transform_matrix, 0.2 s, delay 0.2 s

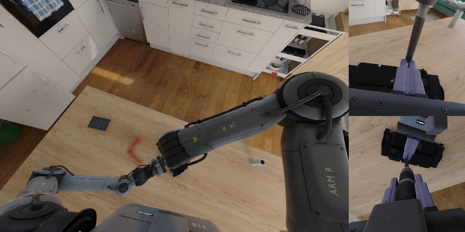R 250 13 272, 0 1 -100, 41 91 1, 30. L 241 25 114, 58 -72 -39, -78 -62 -1, 2. Base. Head 10 68. Camera 216 10 866, 37 7 -93, 18 -98 0
right matrix: -0.912 0.411 0.002 0.250 0.411 0.912 0.006 0.013 0.001 0.006 -1.000 0.272; gripper: 0.030
left matrix: 0.239 -0.781 0.577 0.241 -0.307 -0.624 -0.718 0.025 0.921 -0.006 -0.389 0.114; gripper: 0.002
base: 0.000 0.000 0.000
head: 0.176 1.185

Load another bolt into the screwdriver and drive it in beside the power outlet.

right matrix: -0.912 0.411 0.003 0.250 0.411 0.912 0.005 0.013 -0.001 0.006 -1.000 0.272; gripper: 0.001
left matrix: 0.238 -0.781 0.577 0.241 -0.307 -0.624 -0.718 0.025 0.921 -0.006 -0.389 0.114; gripper: 0.011
head: 0.179 1.186
